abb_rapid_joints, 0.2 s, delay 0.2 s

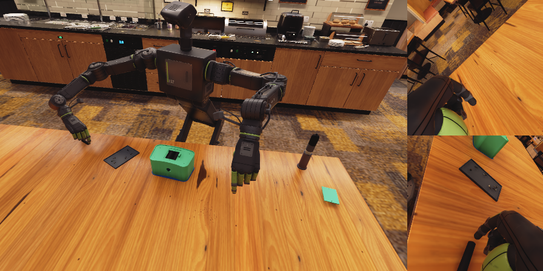R joints 63 58 -75 65 120 -72 -88, 491 -358 26, 1 2 -100, 11 99 2, 41, tips 15 9 125, 15 85 125, 6 44 74, -10 41 66, -21 39 60. L joints 111 65 -106 71 85 -61 20, 582 501 252, 0 0 -100, -98 -21 0, 37, tips 15 -11 124, 15 -82 125, 6 -43 74, -10 -40 66, -21 -39 59. Torso joints 368. Base. Camera 1033 588 748, -73 -33 -59, -44 90 5
T_ROB_R: MoveAbsJ [63.3,58.2,-74.9,65.3,119.8,-72.0,-88.3], vmax, fine, tool0;
T_ROB_R: g_MoveTo 40.9;
T_ROB_R: Set_thumb [15.2,8.7,124.5];
T_ROB_R: Set_index [15.4,85.4,125.5];
T_ROB_R: Set_middle [6.4,43.8,73.9];
T_ROB_R: Set_ring [-9.8,40.7,66.3];
T_ROB_R: Set_little [-21.0,38.8,59.6];
T_ROB_L: MoveAbsJ [111.4,65.1,-106.3,71.1,85.2,-60.6,20.0], vmax, fine, tool0;
T_ROB_L: g_MoveTo 36.6;
T_ROB_L: Set_thumb [14.9,-11.0,124.3];
T_ROB_L: Set_index [14.9,-82.1,125.4];
T_ROB_L: Set_middle [6.4,-43.3,74.0];
T_ROB_L: Set_ring [-9.7,-39.9,65.6];
T_ROB_L: Set_little [-21.5,-39.2,59.3];
Set_torso [368.2];
Set_base [0.0,0.0,0.0];

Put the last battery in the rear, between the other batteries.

T_ROB_R: MoveAbsJ [62.7,57.9,-74.9,65.1,119.6,-71.4,-88.7], vmax, fine, tool0;
T_ROB_R: g_MoveTo 40.8;
T_ROB_R: Set_thumb [15.3,8.5,124.5];
T_ROB_R: Set_index [15.4,85.6,125.5];
T_ROB_R: Set_middle [6.4,43.8,74.0];
T_ROB_R: Set_little [-20.7,38.8,59.6];
T_ROB_L: g_MoveTo 37.1;
T_ROB_L: Set_thumb [14.9,-10.4,124.3];
T_ROB_L: Set_index [14.9,-81.4,125.4];
T_ROB_L: Set_middle [6.4,-43.5,73.7];
T_ROB_L: Set_ring [-9.7,-40.1,64.9];
T_ROB_L: Set_little [-21.5,-39.2,59.4];
